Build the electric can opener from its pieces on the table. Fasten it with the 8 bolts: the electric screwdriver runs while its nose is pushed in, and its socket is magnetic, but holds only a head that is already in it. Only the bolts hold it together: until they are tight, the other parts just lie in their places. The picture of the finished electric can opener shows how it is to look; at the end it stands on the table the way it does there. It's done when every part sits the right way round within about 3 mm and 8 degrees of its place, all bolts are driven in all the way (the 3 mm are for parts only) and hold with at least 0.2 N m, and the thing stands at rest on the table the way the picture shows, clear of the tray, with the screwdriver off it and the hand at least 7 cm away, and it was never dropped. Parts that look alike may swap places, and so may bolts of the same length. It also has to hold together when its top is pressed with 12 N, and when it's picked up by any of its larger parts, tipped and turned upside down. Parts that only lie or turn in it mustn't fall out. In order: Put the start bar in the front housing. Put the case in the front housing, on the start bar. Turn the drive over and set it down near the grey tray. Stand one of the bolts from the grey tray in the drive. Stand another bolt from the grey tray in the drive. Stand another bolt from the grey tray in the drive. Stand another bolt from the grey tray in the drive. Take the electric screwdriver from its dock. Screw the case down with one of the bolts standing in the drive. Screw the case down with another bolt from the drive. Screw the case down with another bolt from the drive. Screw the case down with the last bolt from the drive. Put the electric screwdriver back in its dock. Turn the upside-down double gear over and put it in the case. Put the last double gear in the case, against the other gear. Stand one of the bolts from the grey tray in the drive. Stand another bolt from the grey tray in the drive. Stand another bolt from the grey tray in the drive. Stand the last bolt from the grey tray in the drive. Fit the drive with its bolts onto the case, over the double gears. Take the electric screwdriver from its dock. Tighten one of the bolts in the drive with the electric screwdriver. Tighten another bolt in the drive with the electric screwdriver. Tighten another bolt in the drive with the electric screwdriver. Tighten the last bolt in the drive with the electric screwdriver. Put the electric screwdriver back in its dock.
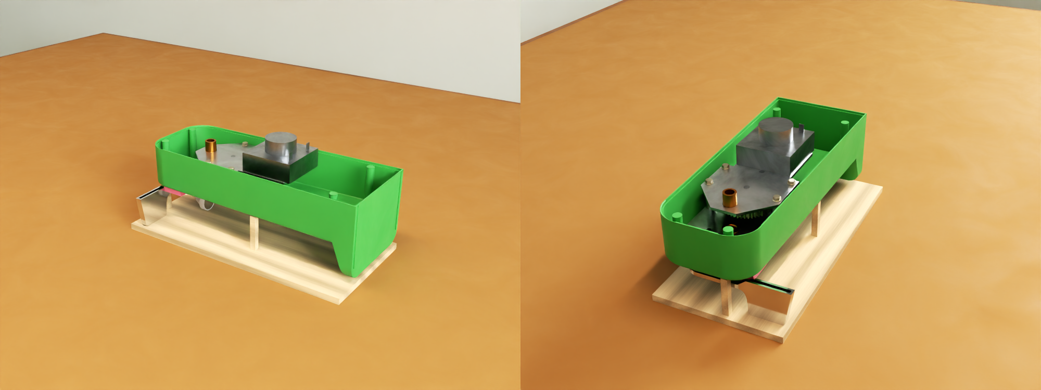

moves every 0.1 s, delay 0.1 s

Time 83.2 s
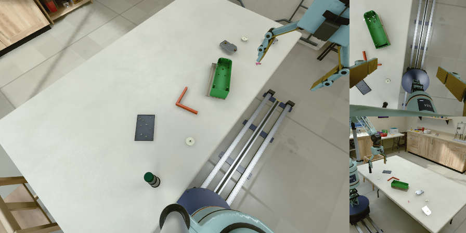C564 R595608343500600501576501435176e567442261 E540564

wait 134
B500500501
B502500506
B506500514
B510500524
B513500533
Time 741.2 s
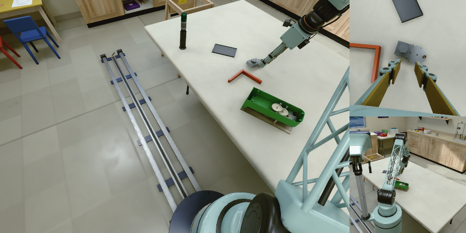C557 R632651444478595522572501569062e610489350 E502557

R492492505499470494500
R492493505499470494500
R492494505499470494500
R491494506499471494500
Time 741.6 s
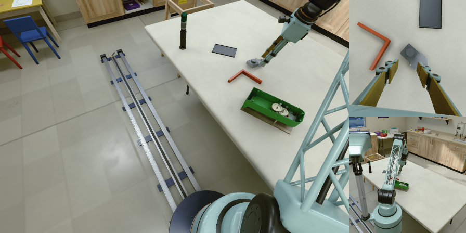C557 R628648446479597513541497591062e607491353 E502557

R491495506499471494500
R490495507499471494500
R490496507499471494500
R490497508499471494500
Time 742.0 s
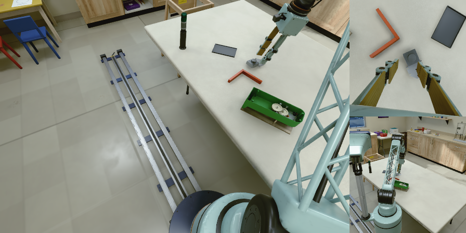C557 R625646448484599504500496600062e602493357 E502557

R490499507499474495500
R491500507499477495500
R492504505499482496500
R494508503500488497500
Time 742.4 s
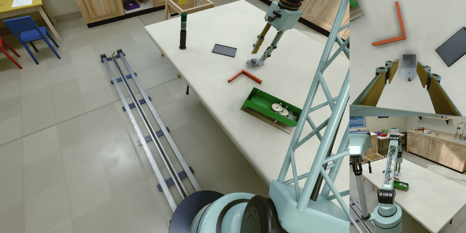C557 R620645451492600497458499591062e595495362 E502557

R497511502500494499500
R498511500
R499510500500500500500
hold
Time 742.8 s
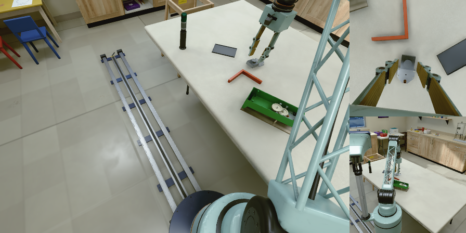C557 R619650452494600496451501587062e594497364 E502557

hold
hold
hold
hold
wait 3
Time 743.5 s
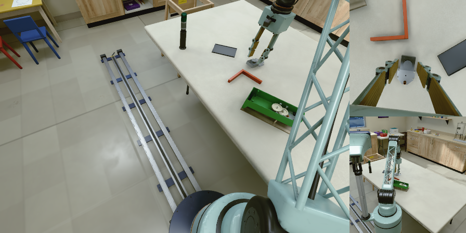C557 R619650452494600496451500587062e594497364 E502557

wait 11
R500504500
R500509500
R500514500
R500514500
R500510500
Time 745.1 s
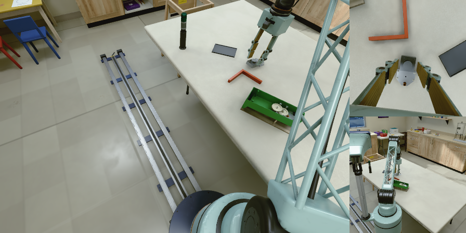C557 R619654452494600496451501587062e594499365 E502557

R500506500
hold
hold
hold
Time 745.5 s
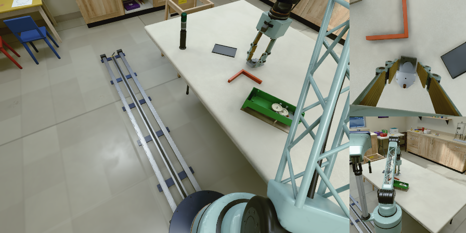C557 R619656452494600496451500587062e594500366 E502557

R500500500500500500460
R500500500500500500460
R500500500500500500460
R500500500500500500460
R500500500500500500490
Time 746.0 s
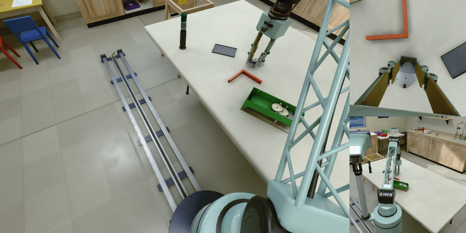C557 R619656452494600496451500587049e594500366 E502557

R500500500500500500490
R500500500500500500490
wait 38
R500498500
R499491500
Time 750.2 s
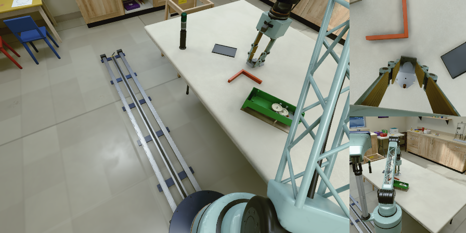C557 R619656452494600496451500587049e594500366 E502557

R499482499
R500468499
R500459496500502499500
R498453488500506497500
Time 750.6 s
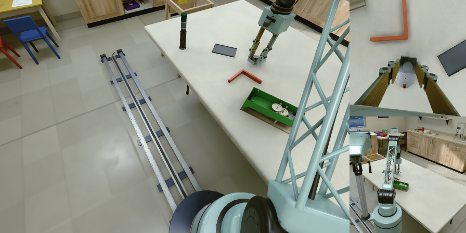C557 R618646451494600496452500588049e593494361 E502557

R496453479500511496500
R495459469499515494500
R495468462499517494500
R494478459498517494500
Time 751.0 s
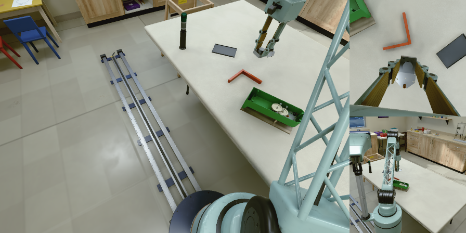C557 R617630440501600498471502596049e587479348 E502557

R494484457498517494500
R493490457497518494500
R494493456497518494500
R494495456497518494500
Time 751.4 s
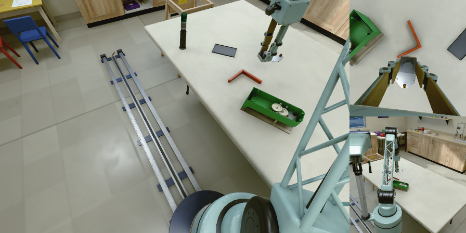C557 R614626422509600497496504600049e581468336 E502557

R495497455498518494500
R495499454498518493500
R495501453498518493500
R494503454497518494500
